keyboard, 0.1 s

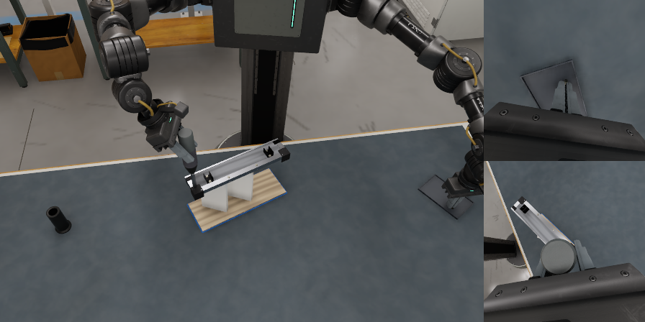R -124 759 630, 52 85 -7, -10 -2 -99, 37. L 675 1084 685, 0 100 0, -99 0 -14, 2. Base. Camera 1099, 0 78 62, 100 -1 0

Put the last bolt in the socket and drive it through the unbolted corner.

R> x10 L> x2
